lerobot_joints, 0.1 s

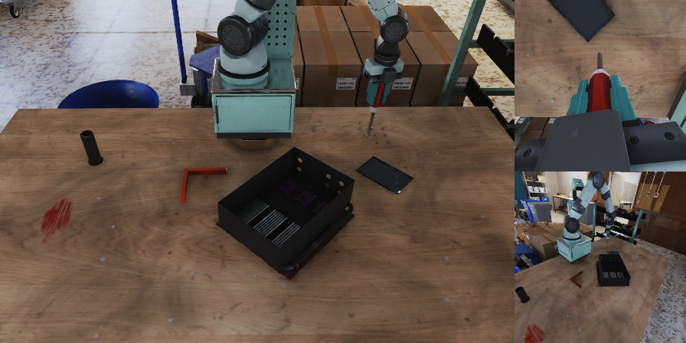R joints -62 27 12 119 -9 36 68, 126 362 226, -1 0 -100, 21 -98 0, 27. Camera 1176 1 897, -74 1 -67, 1 100 0
{"j1.pos": -61.9, "j2.pos": 26.6, "j3.pos": 12.3, "j4.pos": 118.6, "j5.pos": -8.6, "j6.pos": 36.0, "j7.pos": 68.1, "grip.pos": 29}

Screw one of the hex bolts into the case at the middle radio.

{"j1.pos": -56.9, "j2.pos": 22.8, "j3.pos": 11.0, "j4.pos": 116.6, "j5.pos": -6.5, "j6.pos": 41.3, "j7.pos": 66.1, "grip.pos": 0}
